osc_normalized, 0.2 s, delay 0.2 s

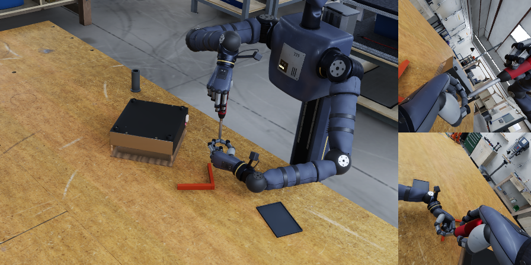R 521 100 276, -7 -5 -100, 77 63 -8, 22, tips 15 29 123, 24 66 125, 6 66 125, -10 43 56, -22 42 51. L 519 95 133, -45 -88 17, -89 46 0, 0, tips 18 -39 106, 19 -51 108, 6 -45 63, -11 -43 56, -22 -42 51. Base. Camera 1475 1273 1152, -49 -67 -55, -83 56 6

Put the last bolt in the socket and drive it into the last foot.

[0.003, 0.003, -0.006, -0.001, -0.001, 0.177, 0.85, 0.000, 0.000, 0.000, 0.000, 0.000, 0.000, 0.000, 0.000, 0.000, 0.000, 0.000, 0.000, 0.000, 0.000, 0.000, 0.000, 0.000, 0.000, 0.000, 0.000, 0.000, 1.00, 0.000, 0.000, 0.000, 0.000, 0.000, 0.000, 0.000, 0.000, 0.000, 0.000, 0.000, 0.000, 0.000, 0.000, 0.000, 0.000, 0.000, 0.000]
